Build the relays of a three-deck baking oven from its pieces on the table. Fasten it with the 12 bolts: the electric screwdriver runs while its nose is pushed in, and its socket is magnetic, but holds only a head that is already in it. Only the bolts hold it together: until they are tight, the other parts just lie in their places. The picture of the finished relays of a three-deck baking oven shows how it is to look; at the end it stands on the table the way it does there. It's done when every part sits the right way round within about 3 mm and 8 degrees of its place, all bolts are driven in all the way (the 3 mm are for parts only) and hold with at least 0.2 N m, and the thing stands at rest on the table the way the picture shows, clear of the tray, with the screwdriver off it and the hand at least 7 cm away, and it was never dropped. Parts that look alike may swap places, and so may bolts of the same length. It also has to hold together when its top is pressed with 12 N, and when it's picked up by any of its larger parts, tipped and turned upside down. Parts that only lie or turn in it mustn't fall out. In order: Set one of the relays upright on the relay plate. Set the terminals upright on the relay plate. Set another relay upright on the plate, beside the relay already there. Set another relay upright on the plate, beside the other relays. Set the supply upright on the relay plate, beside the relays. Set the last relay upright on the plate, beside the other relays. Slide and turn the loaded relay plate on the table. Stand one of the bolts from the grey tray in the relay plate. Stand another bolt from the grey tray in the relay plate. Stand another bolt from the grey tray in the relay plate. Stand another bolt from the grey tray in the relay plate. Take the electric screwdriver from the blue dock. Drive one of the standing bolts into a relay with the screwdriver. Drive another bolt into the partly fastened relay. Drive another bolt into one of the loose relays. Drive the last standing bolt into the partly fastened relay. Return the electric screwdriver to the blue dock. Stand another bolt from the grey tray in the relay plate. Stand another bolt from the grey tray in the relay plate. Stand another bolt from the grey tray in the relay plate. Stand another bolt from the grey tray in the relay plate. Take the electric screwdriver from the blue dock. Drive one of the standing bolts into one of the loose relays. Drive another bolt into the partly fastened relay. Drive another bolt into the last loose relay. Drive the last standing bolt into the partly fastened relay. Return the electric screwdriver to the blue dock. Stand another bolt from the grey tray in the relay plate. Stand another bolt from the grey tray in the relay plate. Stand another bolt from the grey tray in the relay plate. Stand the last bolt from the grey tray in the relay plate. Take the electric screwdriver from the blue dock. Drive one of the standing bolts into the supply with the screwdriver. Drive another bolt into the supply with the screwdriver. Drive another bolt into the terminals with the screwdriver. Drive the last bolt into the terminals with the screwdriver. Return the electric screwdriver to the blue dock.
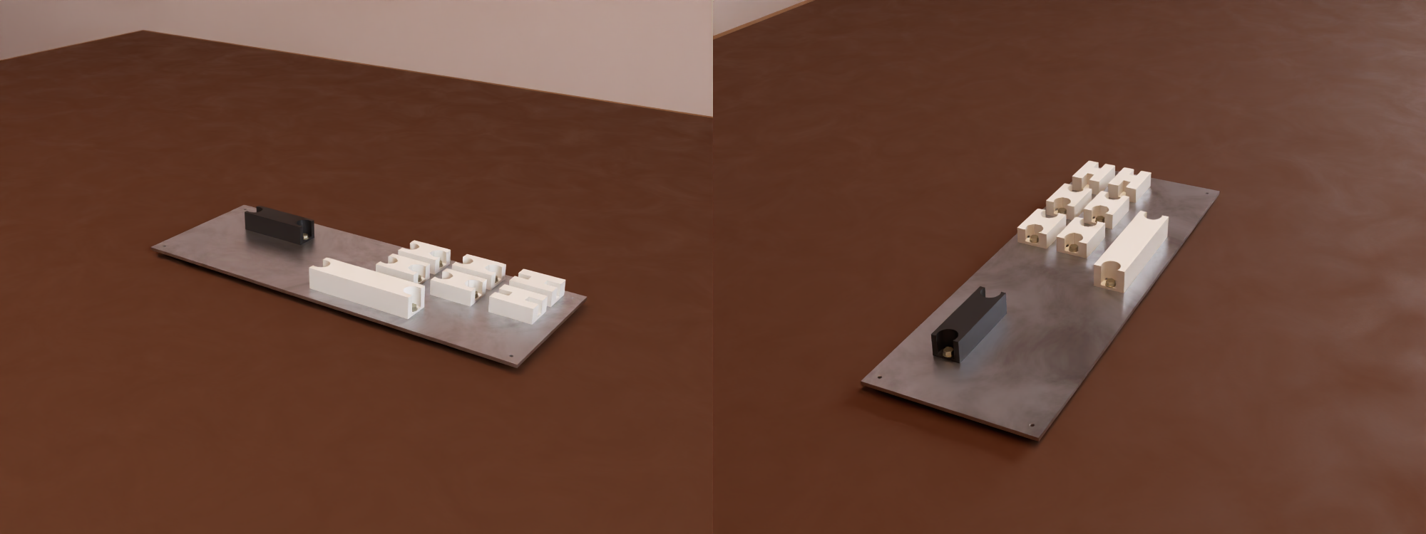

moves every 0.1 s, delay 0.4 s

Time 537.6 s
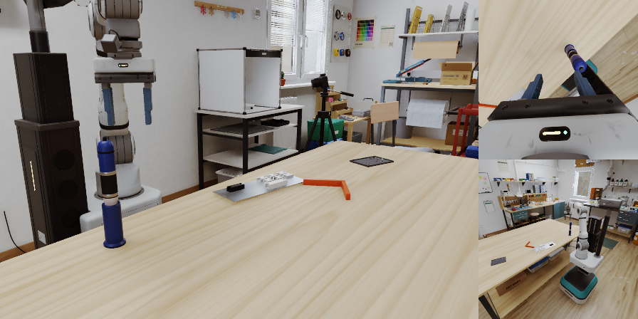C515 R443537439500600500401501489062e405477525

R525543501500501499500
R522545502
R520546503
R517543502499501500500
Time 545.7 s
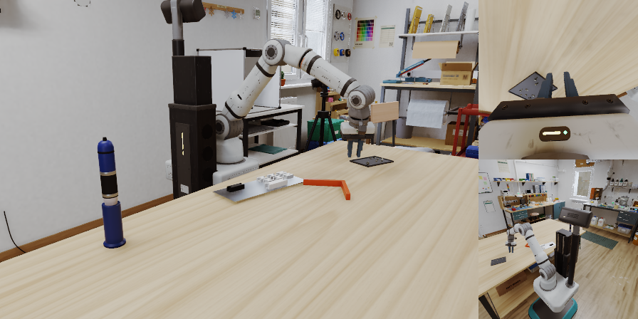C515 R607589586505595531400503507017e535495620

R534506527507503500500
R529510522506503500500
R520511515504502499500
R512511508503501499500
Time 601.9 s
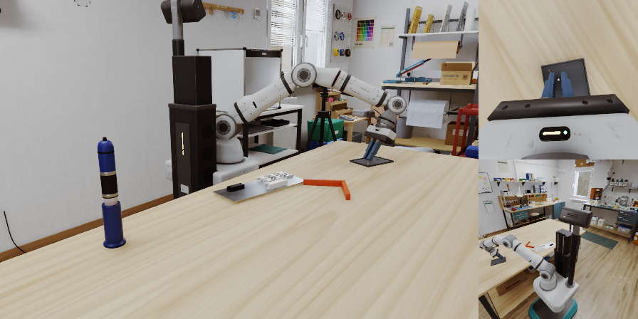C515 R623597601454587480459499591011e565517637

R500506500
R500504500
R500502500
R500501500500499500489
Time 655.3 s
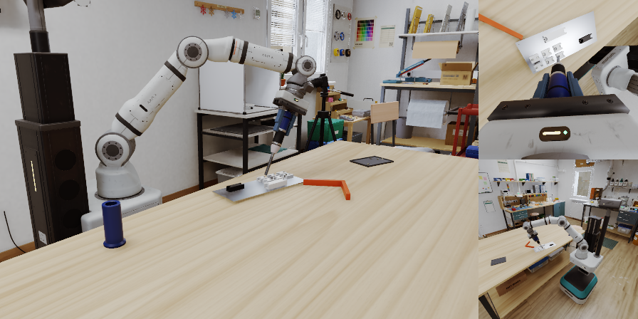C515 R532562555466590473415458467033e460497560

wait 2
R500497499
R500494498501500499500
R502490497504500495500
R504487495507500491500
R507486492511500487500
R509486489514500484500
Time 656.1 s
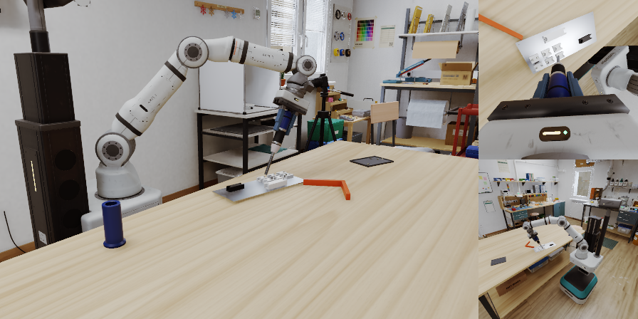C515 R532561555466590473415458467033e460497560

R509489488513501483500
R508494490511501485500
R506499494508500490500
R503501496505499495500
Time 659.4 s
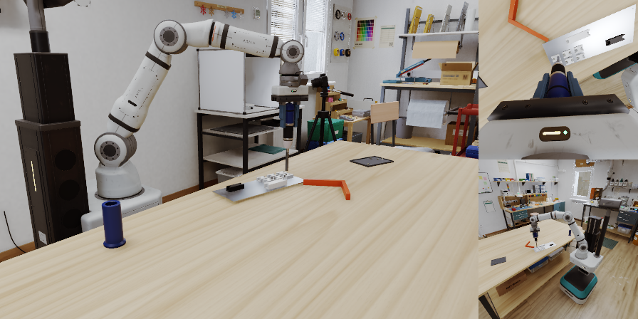C515 R538556548499600500407500462033e445486551

R500503501
hold
R500499500
hold
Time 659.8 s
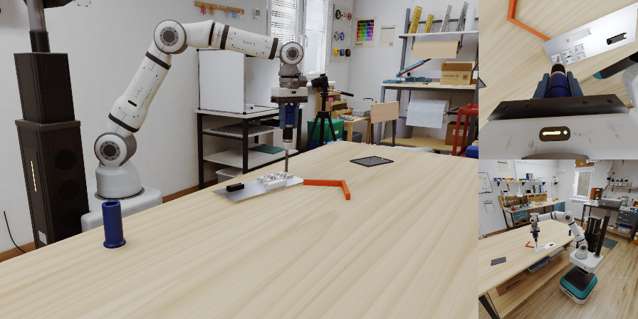C515 R538557550499600500407500462033e445486551

hold
hold
hold
R500499500
R500501499
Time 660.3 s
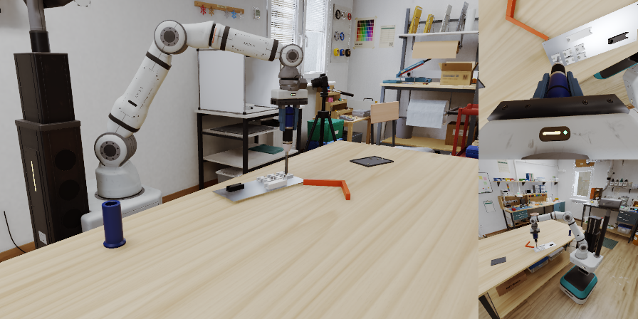C515 R538558550499600500407500462033e446486551

R500502499
R500502499
R500502500500495499500
R500501500500482499500
R500501500501469500500
R500501500500459500500
R500500501500456500500
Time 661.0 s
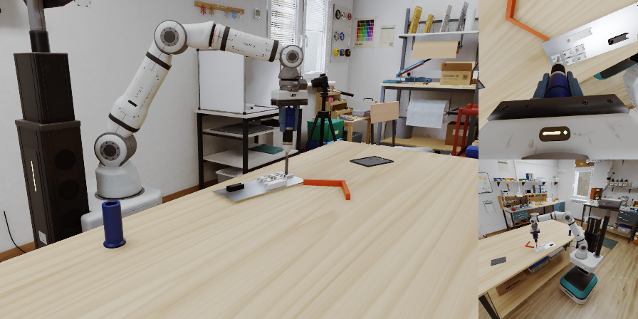C515 R538559550500600500407500462033e446486551

R500500501500460500500
R501500501501473500500
R500500500501499500500
R500500500500522500500
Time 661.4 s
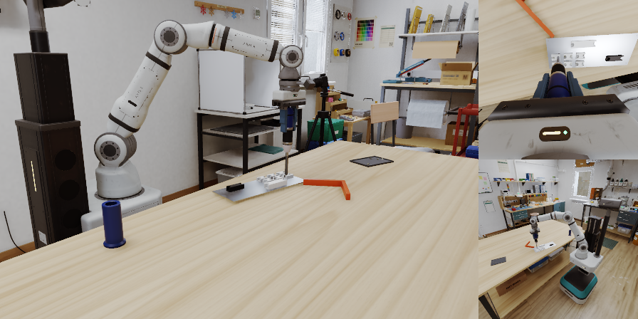C515 R538559549500600500429500430033e446486551

R500500500500538500500
R500500500501544499500
R499500499500542499500
R499500500500533500500
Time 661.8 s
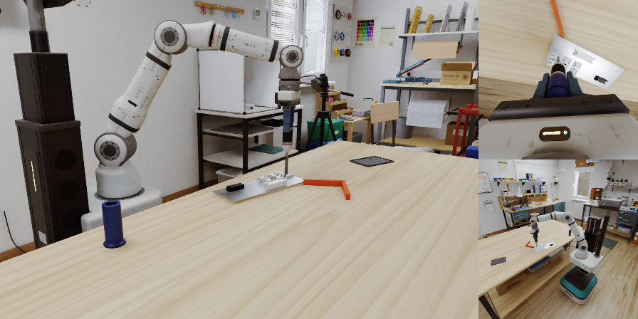C515 R538559550500600500458500409033e446486551

R500500500500519500500
hold
hold
hold
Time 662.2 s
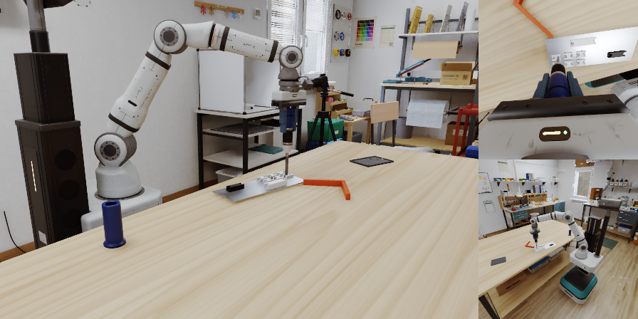C515 R537559549500600500415500447033e445486551

hold
hold
hold
R500497500
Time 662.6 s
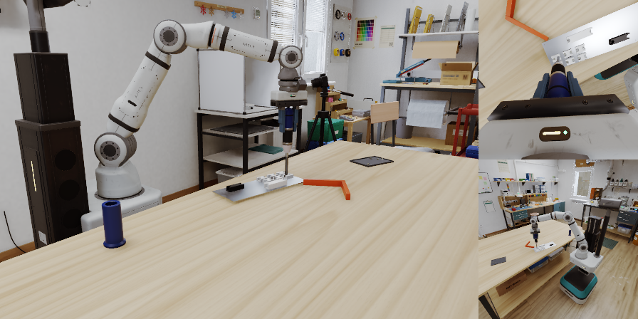C515 R537559549500600500408500462033e445486551

R501491501
R500487501
R497488499
R492491497
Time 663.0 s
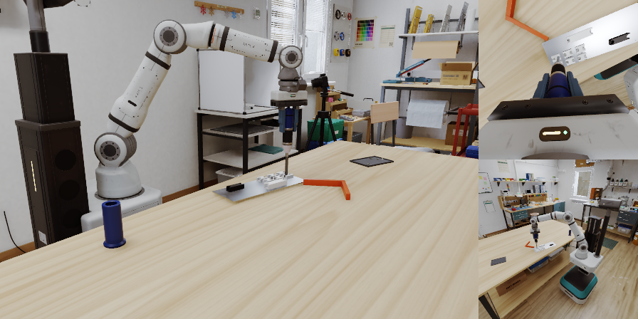C515 R537559549500600500408500462033e445486551

R484493494
R474495491
R464498486
R460501485
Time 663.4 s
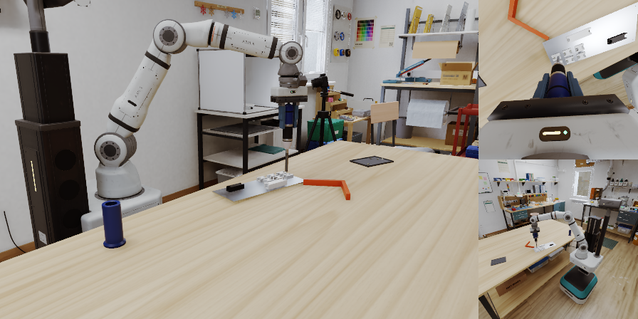C515 R537556550500600500408500462033e445485551

R463501486
R472502490
R483503493
R492503496
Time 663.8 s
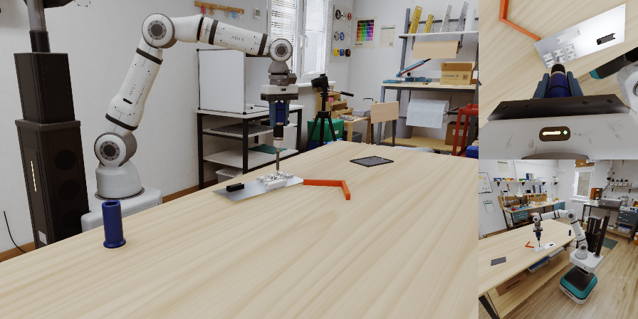C515 R527555546501600500408501462033e435481550

R498501499
hold
hold
hold
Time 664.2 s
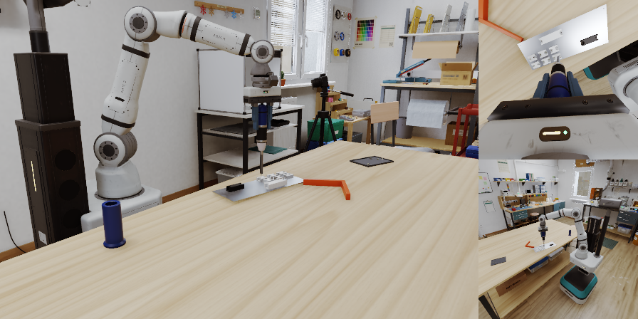C515 R515556541501600500408501462033e424477550

hold
hold
hold
hold
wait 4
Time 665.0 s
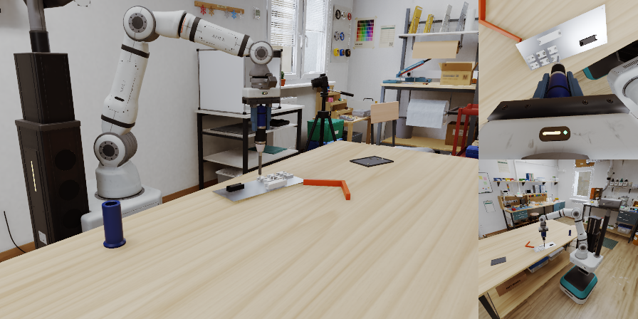C515 R515557541500600500408500462033e424477550

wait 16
R499500499
R499502499
R499504499
R499504500
R499504500
R499504500
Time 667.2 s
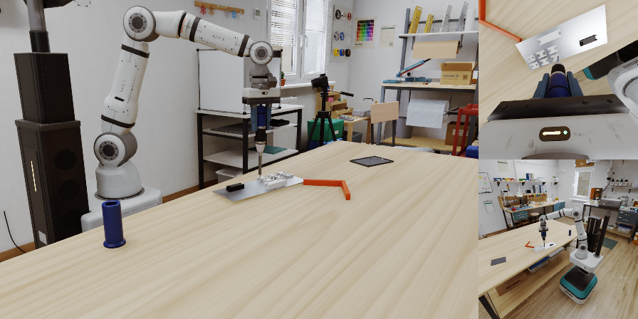C515 R515557541500600500408500462033e424477549

R500505500
R500504500
R500503500
hold
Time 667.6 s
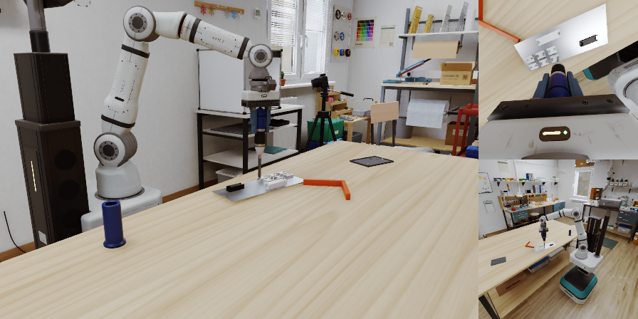C515 R514559541500600500408500462033e424477549

R500499500
hold
hold
hold
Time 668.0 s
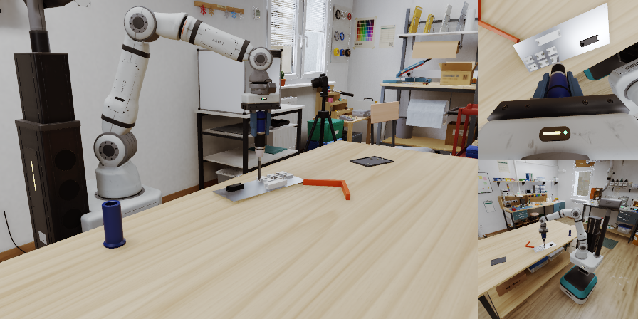C515 R514561541501600500408501462033e425477549

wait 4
R499500500
R499502500
R499504500
hold
hold
R500503500
hold
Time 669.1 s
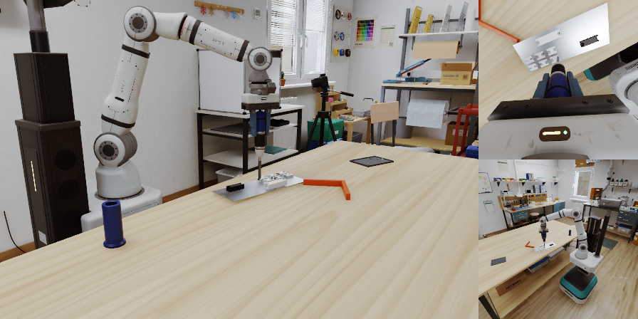C515 R514561541501600500408501462033e424477549

hold
R500503500
R500504500
hold
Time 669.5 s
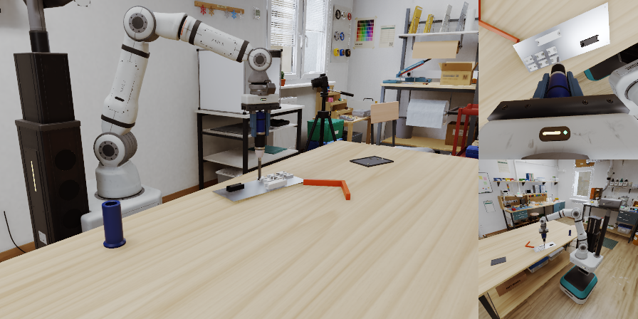C515 R514561541501600500408501462033e424477549

hold
hold
hold
R500504500
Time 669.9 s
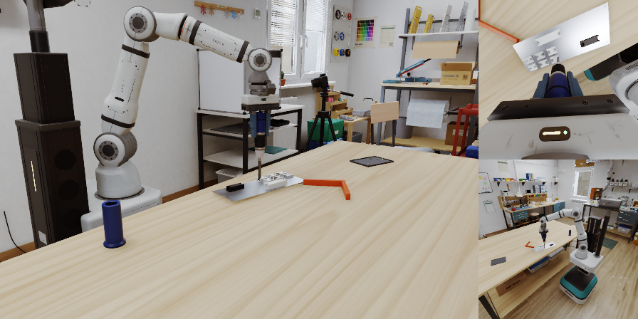C515 R514562541501600500408501462033e425477549

hold
hold
hold
hold
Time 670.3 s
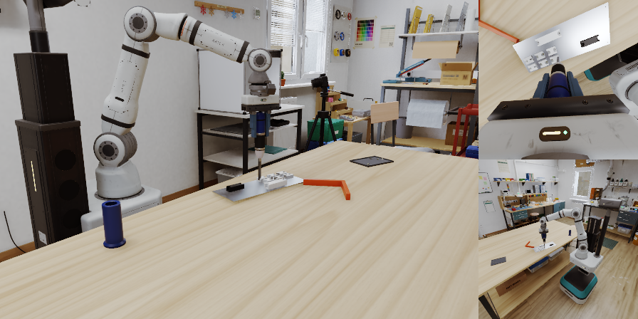C515 R514562541501600500408501462033e425477549

R500504499
hold
hold
R500503500
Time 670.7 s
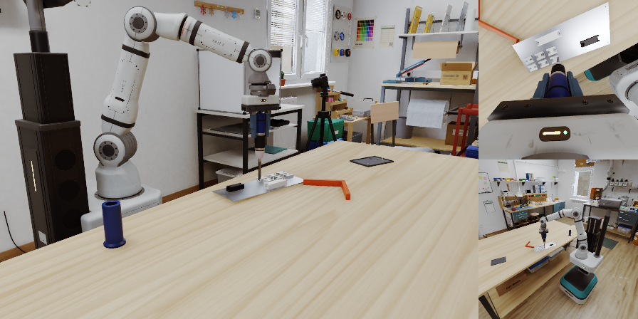C515 R514562541501600500408501462033e425477549

hold
R500504500
hold
hold
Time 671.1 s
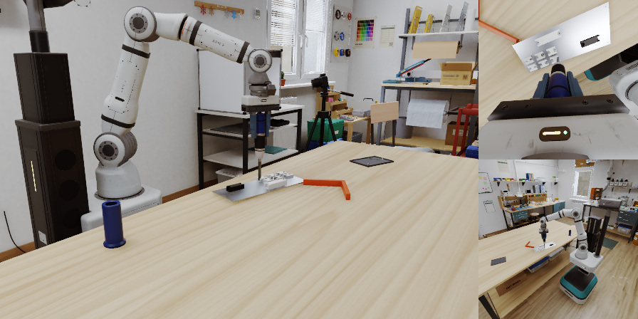C515 R514562541501600501408501462033e425477549

hold
hold
hold
R500504500
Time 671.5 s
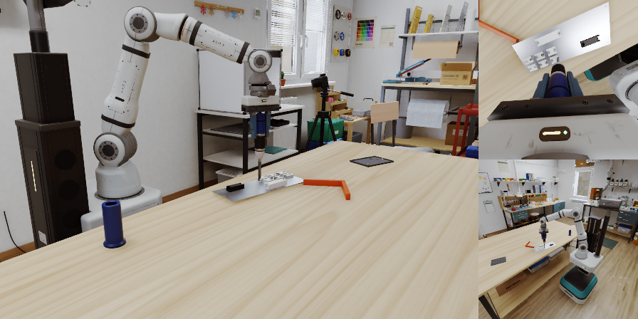C515 R514563541501600500408501462033e425477549

hold
hold
hold
hold
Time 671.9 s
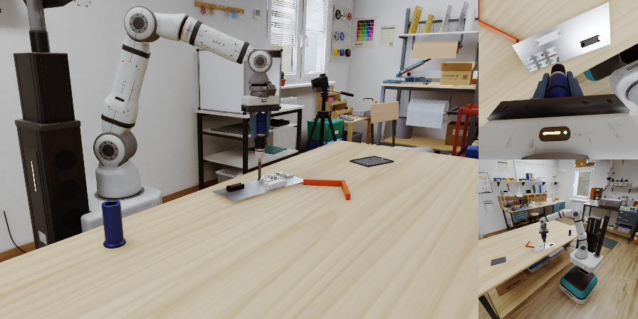C515 R514563541501600500408501461033e425477549

hold
hold
hold
hold
hold
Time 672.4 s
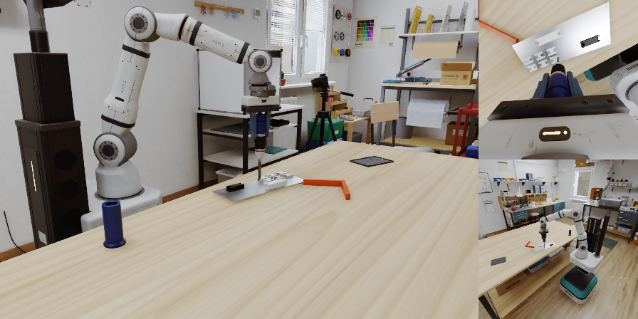C515 R514563541501600500408501462033e425477549

hold
R499500499
R499499499
R497500497501500499500
R494501496502500498500
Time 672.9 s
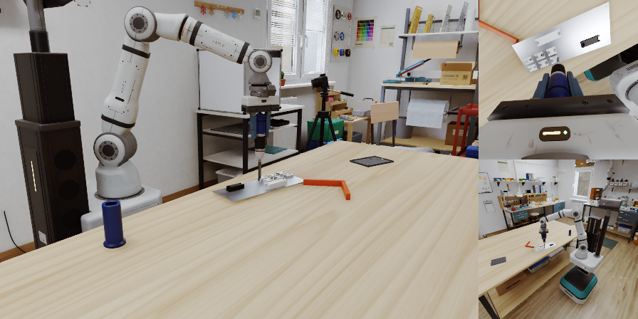C515 R514563541501600500408501462033e425477549

R491501494504500496500
R488501492505500494500
R485502489506501492500
R485502488507501492500
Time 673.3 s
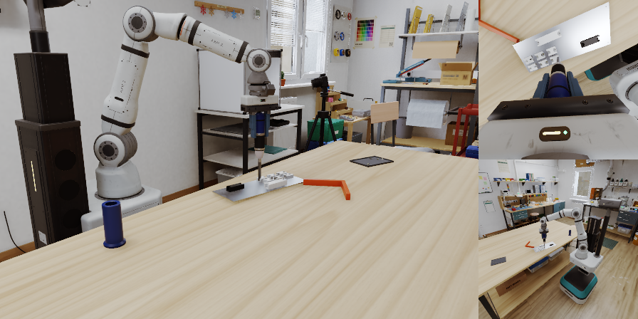C515 R514562540502600502408503462033e424477549

R485503488507500492500
R486503489507500492500
R487504490506500492500
R489504491506500493500
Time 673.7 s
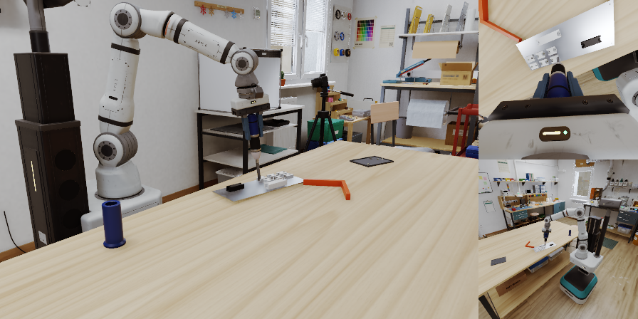C515 R509562537516598511409519463033e415474548

R491504493505500493500
R493502495504500495500
R496499497
R499494499
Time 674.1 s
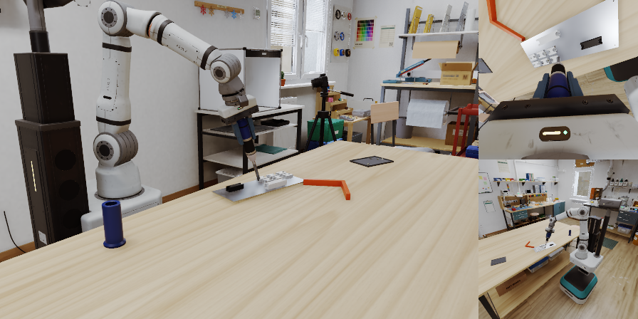C515 R503564533529593522413535466033e406473548

R499488499500500499500
R499487499
R499491499
hold
